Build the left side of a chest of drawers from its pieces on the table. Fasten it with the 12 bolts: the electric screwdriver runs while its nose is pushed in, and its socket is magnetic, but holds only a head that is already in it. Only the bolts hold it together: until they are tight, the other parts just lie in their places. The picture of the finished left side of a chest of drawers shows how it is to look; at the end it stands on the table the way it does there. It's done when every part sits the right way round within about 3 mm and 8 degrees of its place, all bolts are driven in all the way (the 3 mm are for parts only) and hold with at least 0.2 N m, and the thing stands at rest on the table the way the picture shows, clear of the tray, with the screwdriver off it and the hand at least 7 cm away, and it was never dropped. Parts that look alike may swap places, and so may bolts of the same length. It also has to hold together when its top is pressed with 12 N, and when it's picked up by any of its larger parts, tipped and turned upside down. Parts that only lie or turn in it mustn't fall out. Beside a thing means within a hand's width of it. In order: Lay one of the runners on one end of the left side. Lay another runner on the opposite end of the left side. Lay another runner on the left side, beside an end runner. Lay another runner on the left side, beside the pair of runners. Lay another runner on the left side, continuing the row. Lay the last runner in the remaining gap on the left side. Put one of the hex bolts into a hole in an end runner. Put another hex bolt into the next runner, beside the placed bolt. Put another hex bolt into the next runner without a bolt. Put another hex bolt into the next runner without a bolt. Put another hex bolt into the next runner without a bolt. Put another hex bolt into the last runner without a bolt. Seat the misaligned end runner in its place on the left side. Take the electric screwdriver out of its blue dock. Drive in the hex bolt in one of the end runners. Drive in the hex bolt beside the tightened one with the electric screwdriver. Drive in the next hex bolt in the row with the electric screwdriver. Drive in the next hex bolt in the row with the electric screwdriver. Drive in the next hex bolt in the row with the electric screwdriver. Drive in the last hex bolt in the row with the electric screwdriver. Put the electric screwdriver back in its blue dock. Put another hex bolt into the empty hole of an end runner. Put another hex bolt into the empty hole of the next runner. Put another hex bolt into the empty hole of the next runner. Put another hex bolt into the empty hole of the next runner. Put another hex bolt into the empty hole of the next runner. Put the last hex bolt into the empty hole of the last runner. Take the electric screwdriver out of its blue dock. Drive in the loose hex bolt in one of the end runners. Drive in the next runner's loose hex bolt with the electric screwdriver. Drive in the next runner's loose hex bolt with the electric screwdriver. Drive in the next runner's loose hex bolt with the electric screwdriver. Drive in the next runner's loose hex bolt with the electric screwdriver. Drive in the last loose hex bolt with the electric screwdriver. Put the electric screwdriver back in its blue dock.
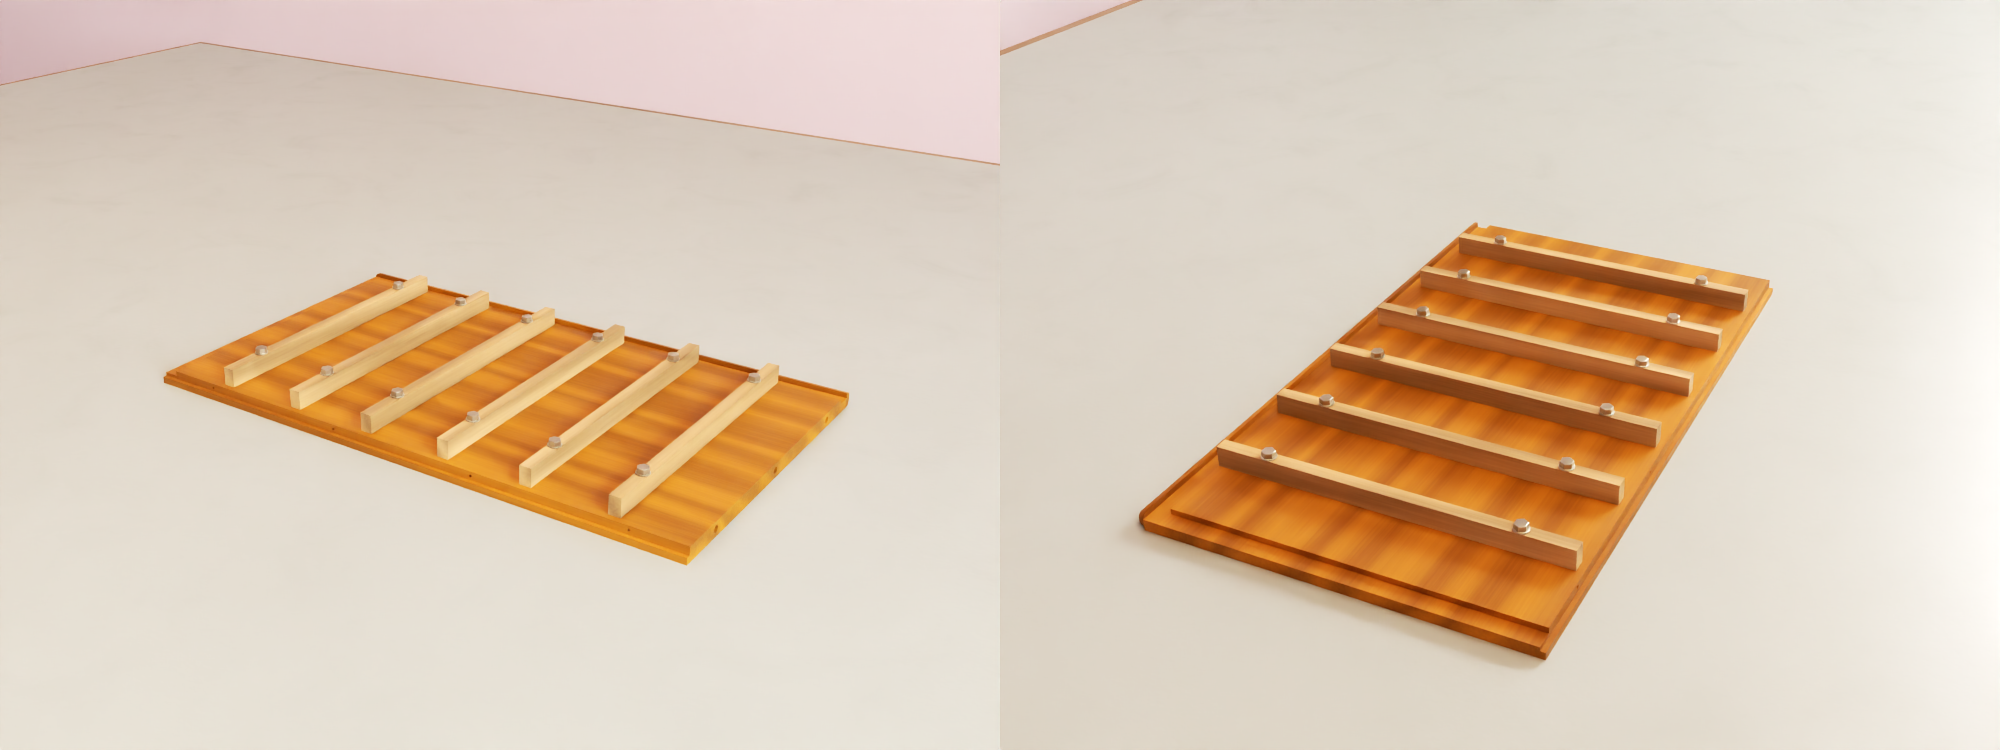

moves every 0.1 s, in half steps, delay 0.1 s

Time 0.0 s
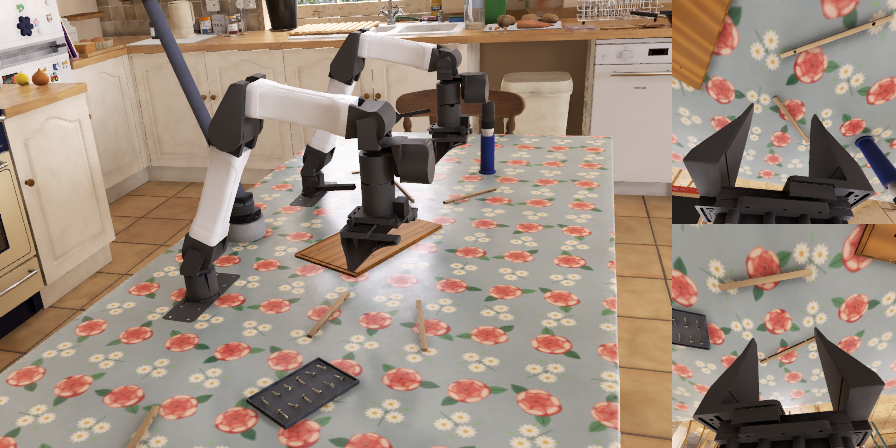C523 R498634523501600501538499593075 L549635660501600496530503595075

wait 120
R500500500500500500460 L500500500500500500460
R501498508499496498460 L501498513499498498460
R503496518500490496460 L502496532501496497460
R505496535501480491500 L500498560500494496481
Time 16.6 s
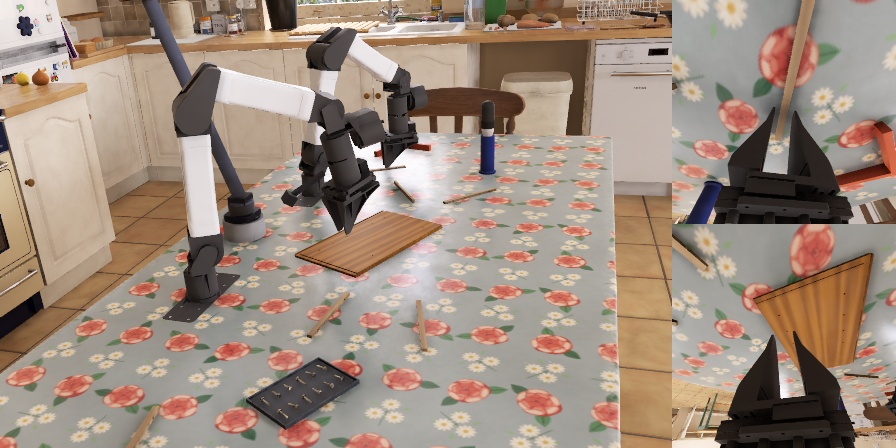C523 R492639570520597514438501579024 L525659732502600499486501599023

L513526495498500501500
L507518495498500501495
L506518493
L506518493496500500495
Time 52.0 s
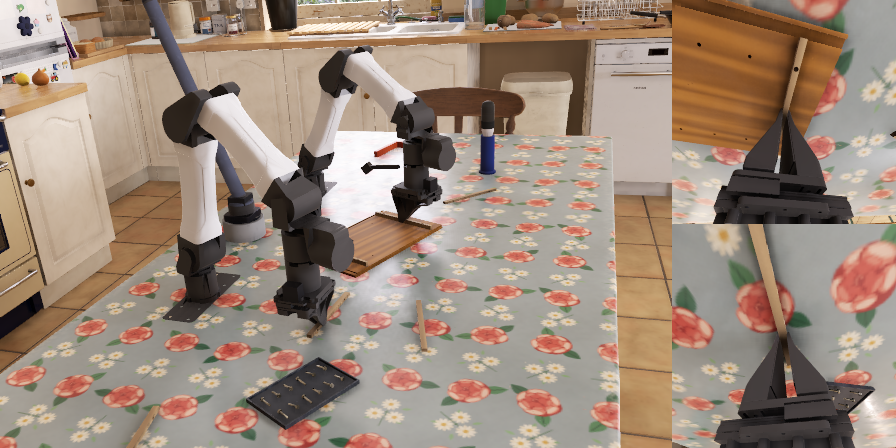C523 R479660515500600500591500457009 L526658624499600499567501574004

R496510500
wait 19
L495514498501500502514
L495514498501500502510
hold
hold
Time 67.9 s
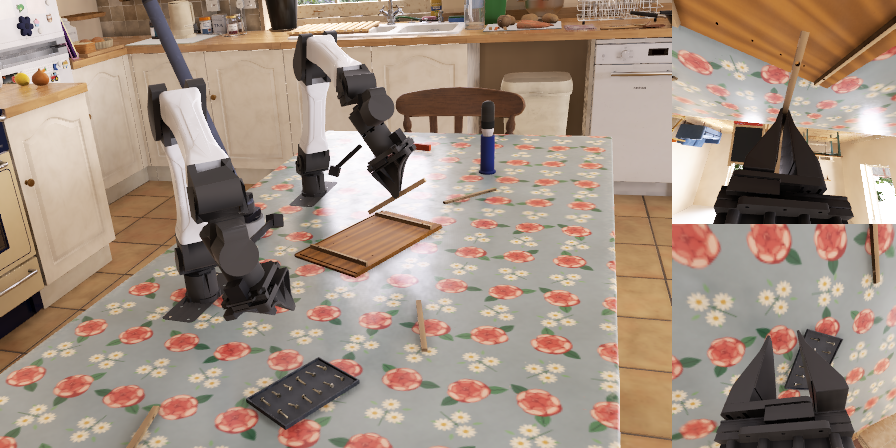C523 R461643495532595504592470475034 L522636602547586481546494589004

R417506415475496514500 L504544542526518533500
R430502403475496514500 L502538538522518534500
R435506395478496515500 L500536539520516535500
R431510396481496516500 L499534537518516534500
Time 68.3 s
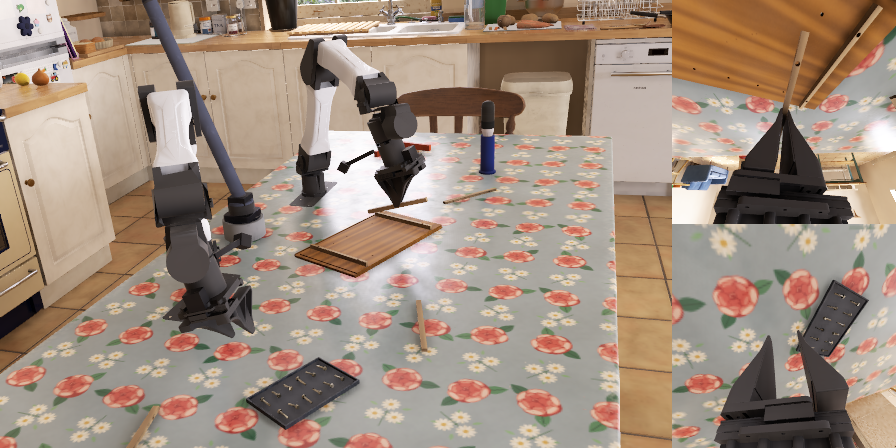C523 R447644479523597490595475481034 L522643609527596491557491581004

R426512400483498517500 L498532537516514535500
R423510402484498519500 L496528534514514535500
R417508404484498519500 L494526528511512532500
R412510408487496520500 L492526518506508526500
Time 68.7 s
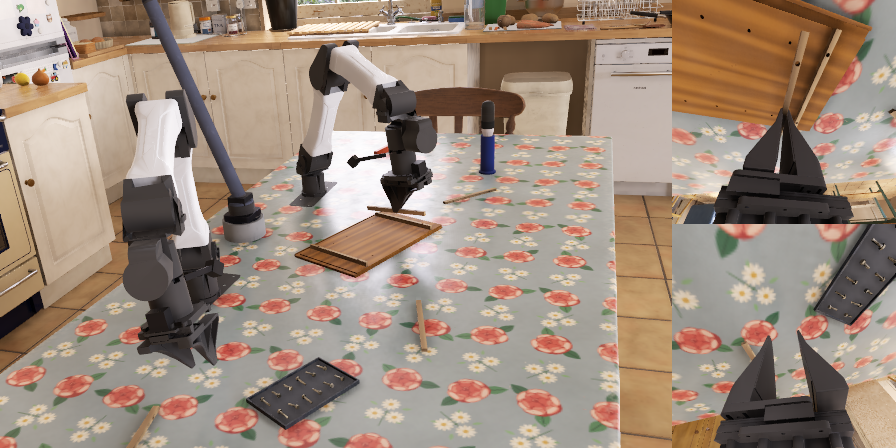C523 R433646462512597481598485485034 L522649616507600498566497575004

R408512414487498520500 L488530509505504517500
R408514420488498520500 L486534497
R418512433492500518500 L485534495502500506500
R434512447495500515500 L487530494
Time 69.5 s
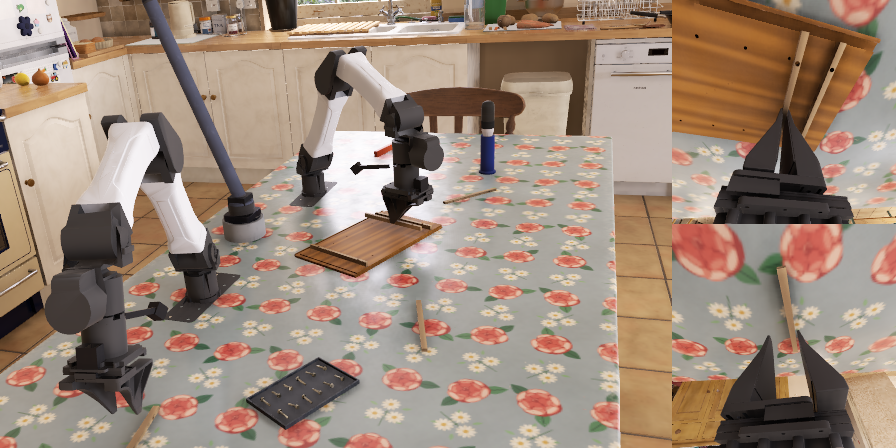C523 R412650445497596473599500486034 L520655616501600499567500574004

L488516498
hold
hold
L492512497
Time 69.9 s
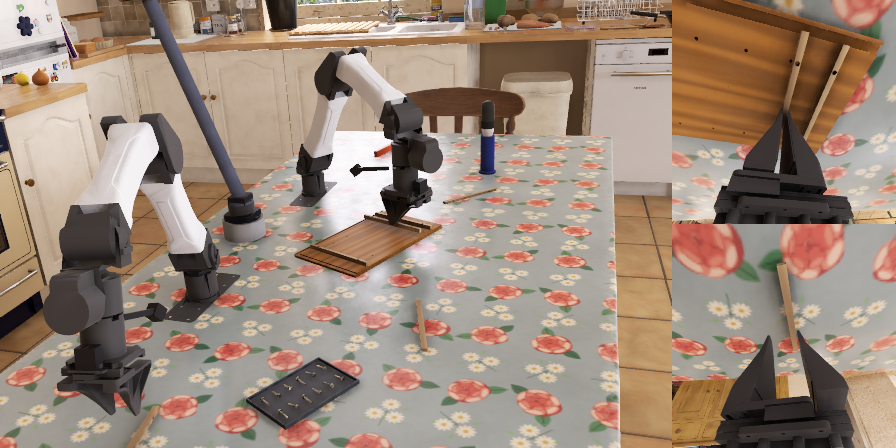C523 R412650444496596473599500486034 L519656616501600500567500574004

hold
hold
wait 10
R493504492501500502495
R499510486 L491512495
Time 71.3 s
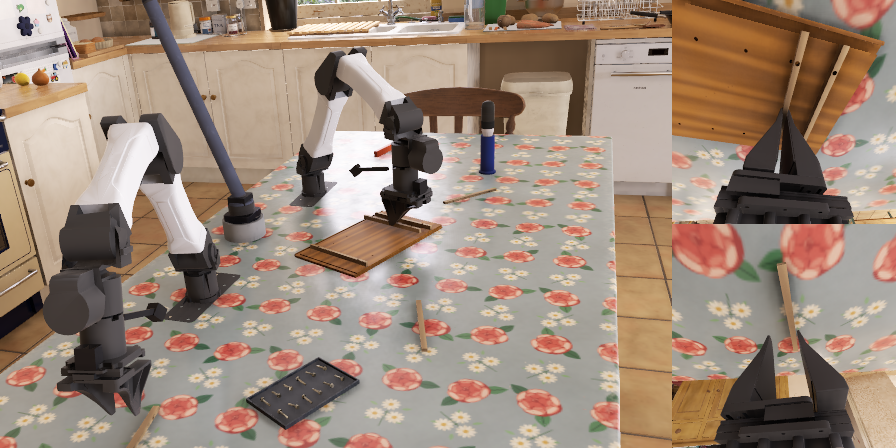C523 R412650444496596473599500486029 L519656616500600500567500574004

R503518475503502501495 L491514493
R504530460502506499500 L491516493
R506540444500506500500 L491516493
R505544442 L491516493
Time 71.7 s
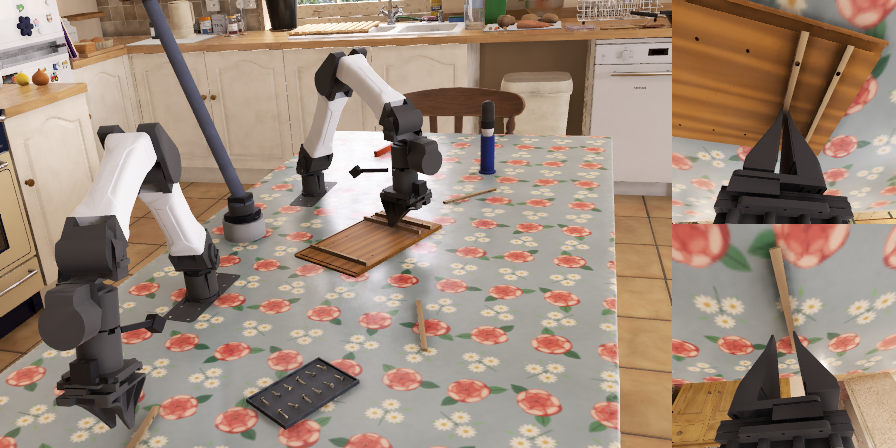C523 R412654438496596474599499483024 L519657615500600500567500574004

R505544447498504501500 L491516495
R502536463
R503528480 L490514497
R502516488499500503495 L490512497
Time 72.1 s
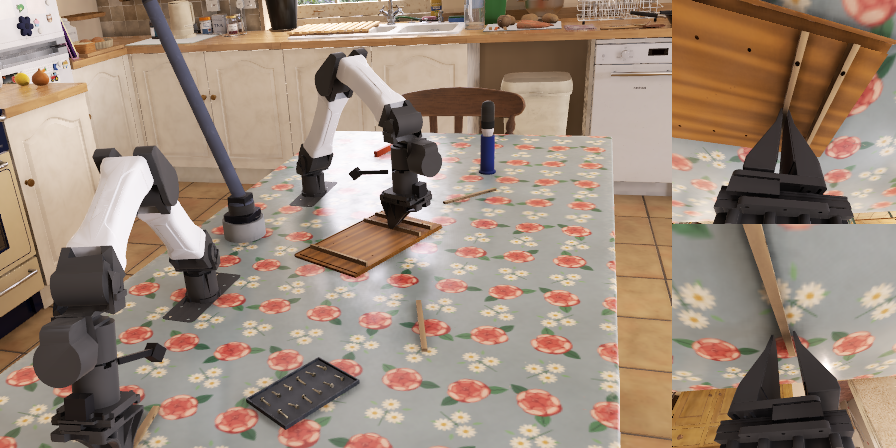C523 R412660432496596473598499482024 L519658614501600499567500574004

hold
R505514490498500501495
R503514492
R504514494500500500495
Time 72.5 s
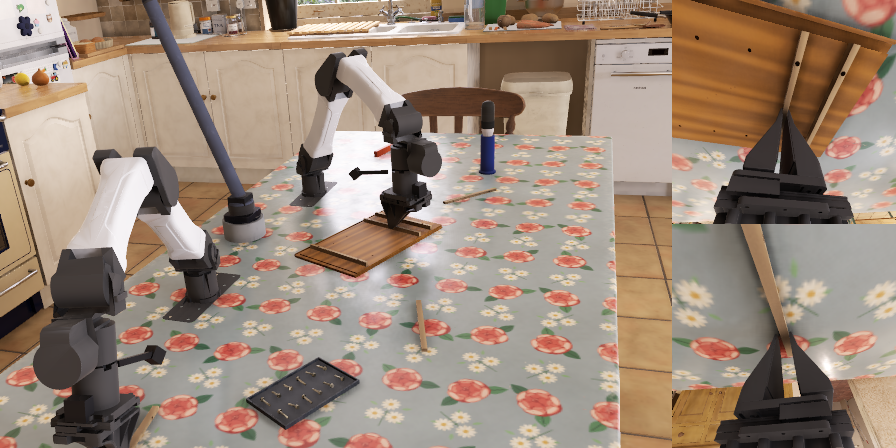C523 R412660431495596472598500482015 L519658614501600499567500574004

hold
R504514499503500501497
hold
hold
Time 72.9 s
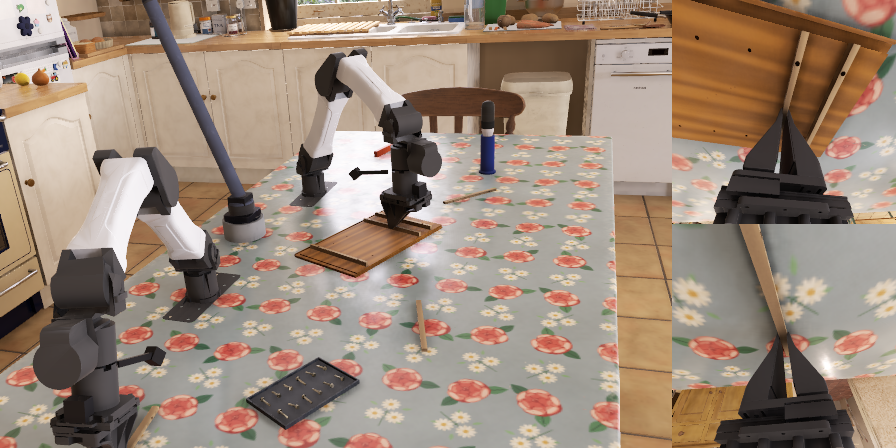C523 R412660431495596472598500482009 L519658614501600500567500574004

R504512499502500499500
R504514499502500499497
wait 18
L492512497501500504514
L492512497501500504510
hold
L492512497
hold
hold
hold
hold
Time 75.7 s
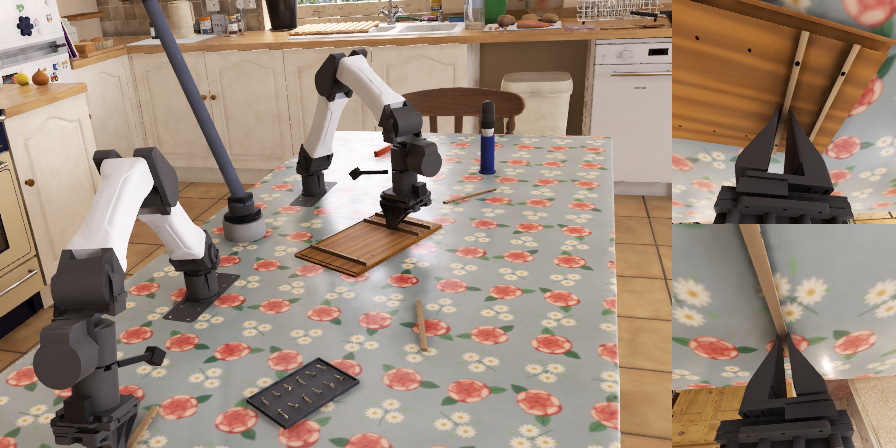C523 R412660431495596472598500482009 L519658614500600499567500574014

L494502496499502503500
L497484493496502500500
L498472490495504498500
L500466489
L500468489
L500474489493502498500
hold
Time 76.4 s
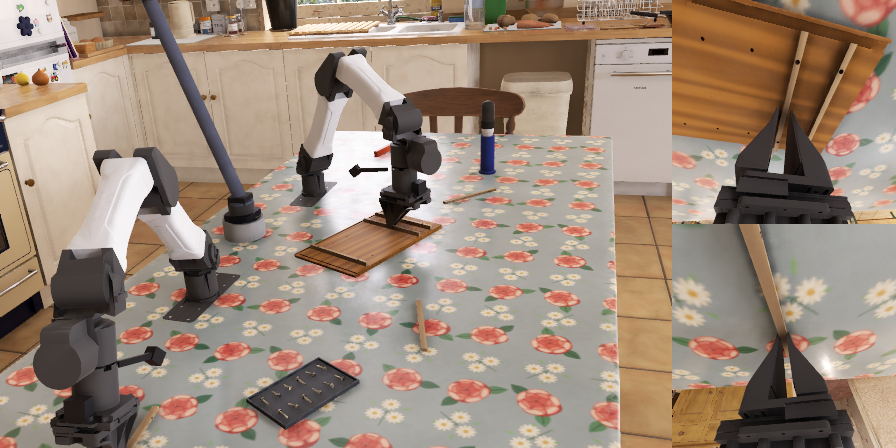C523 R412660431495596472598500482009 L519656614500600499568500573014

hold
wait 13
R504506499 L500476494497502497500
R504492499 L502466495496500495500
R509470496501500497500 L502458493495498487500
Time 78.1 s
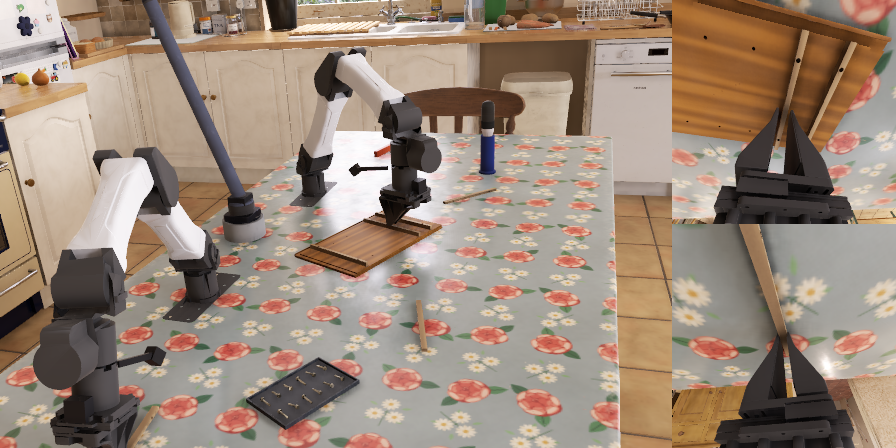C523 R412659431495596472598500482009 L519655614500600499568500573014

R521444494497500497500 L502458493492498480500
R543440496497500493500 L498464490489496472515
R571450506499500487500 L496476489487494467500
R595464518500500485500 L493484488483492462500
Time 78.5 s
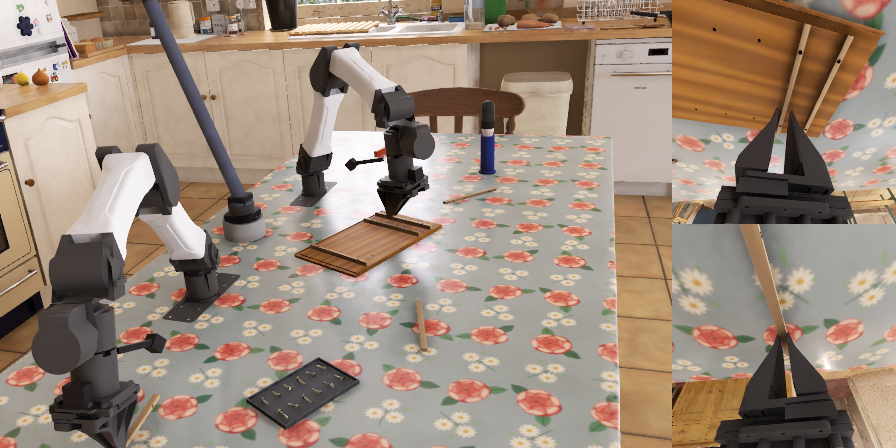C523 R416653431497596473598498482009 L519649612513599494566496575026

R610476528503502481500 L494486485480492461500
R618482537505502481500 L495484483476490462500
R619486546508502482500 L496482478475488463500
R617488551509502484500 L500480472473488463500
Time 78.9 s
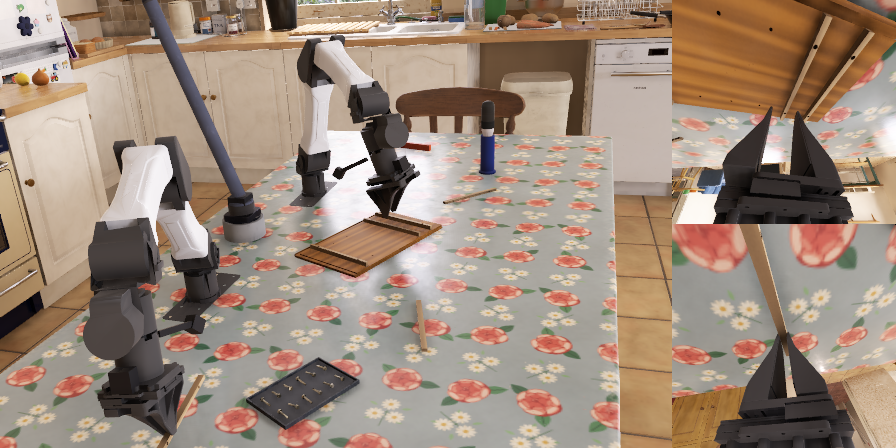C523 R436650435508597477597487481009 L518647609536592484560491579029

R613488552510502483500 L504482460472488466500
R610486556512502482500 L508488450470488469500
R608484561513502484500 L510498442474488472500
R606482568514502486500 L509498441472486472500
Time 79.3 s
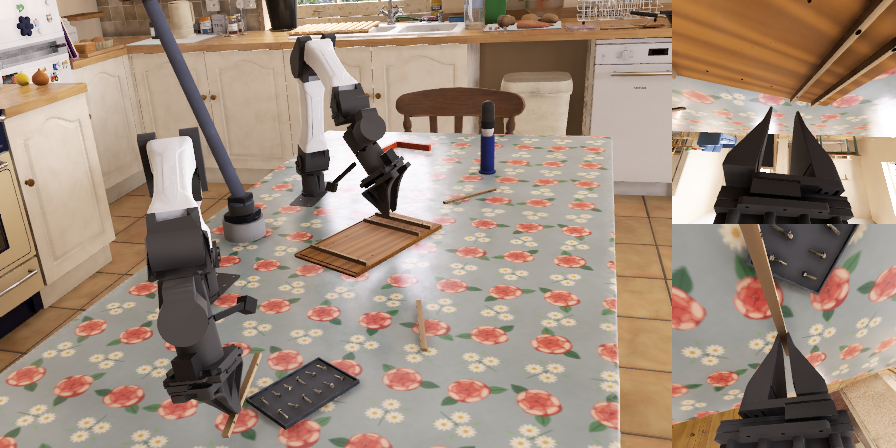C523 R456650444518597484595479479009 L519645601555579473552494585029

R600482573514502486500 L509492436471486475500
R596482574514504486500 L505490436469486476500
R592480575516504487500 L501488437470486478500
R588478577517504489500 L494484442469486480500
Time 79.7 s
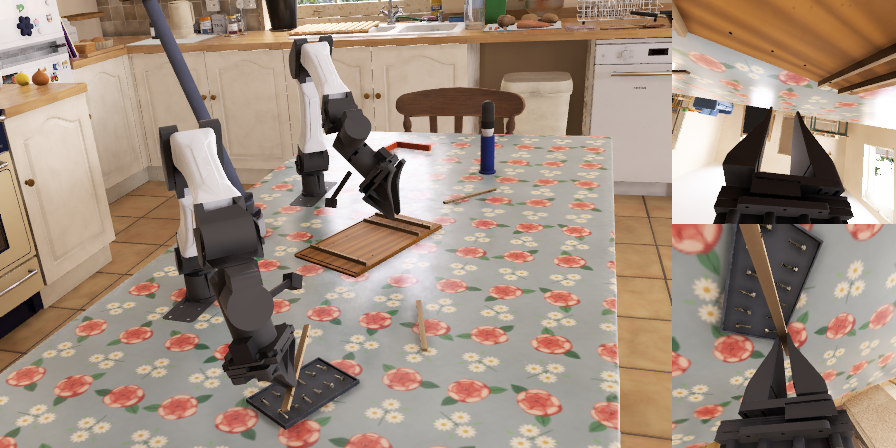C523 R475648456526596493593473475009 L520640590569563463544504590029

R584478583518502491500 L493482445467486481500
R579478587518502491500 L491478450465486482500
R578476588519502493500 L488476453464484484500
R572476590519504493500 L485474456462484485500
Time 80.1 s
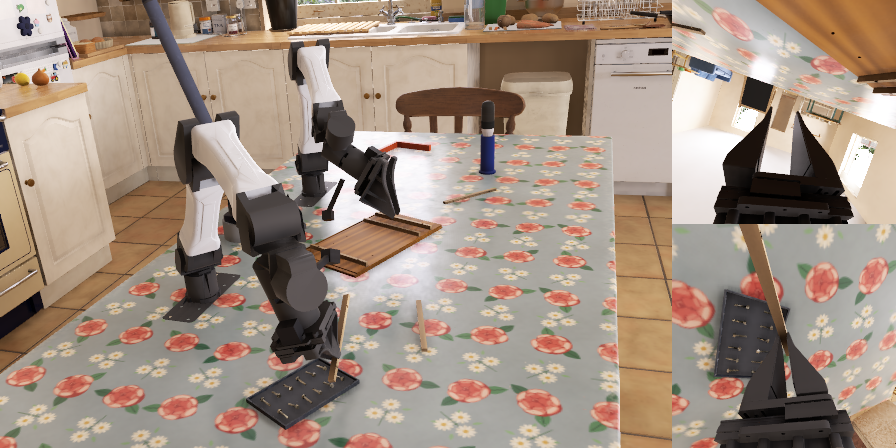C523 R490646470531595503591471471009 L519635579578545457537520590029

R566476592519504495500 L483472457461484488500
R560478597522504496500 L481472462461486489500
R559480599523502498500 L477470468460486490500
R553482602523502498500 L479476474462486491500
